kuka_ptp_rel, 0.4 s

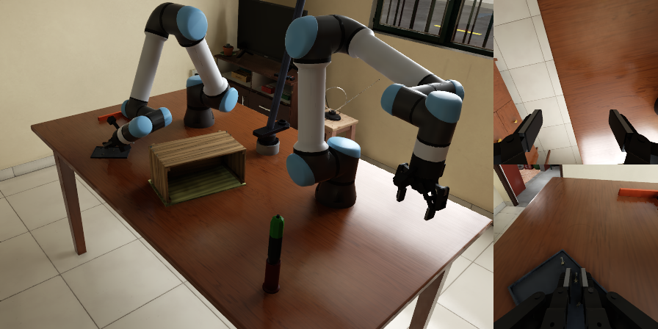R joints 10 31 125 153 145 -87, 538 -400 791, 11 -81 -57, -99 -14 1, 11. L joints -78 -10 112 102 90 -90, 275 794 1021, -1 -1 -100, -21 -98 1, 84. Camera 1223 1163 1638, -60 -63 -49, -74 67 4

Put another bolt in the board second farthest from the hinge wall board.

R: PTP_REL {A1 0.00, A2 0.79, A3 0.13, A4 0.91, A5 0.00, A6 -0.01}
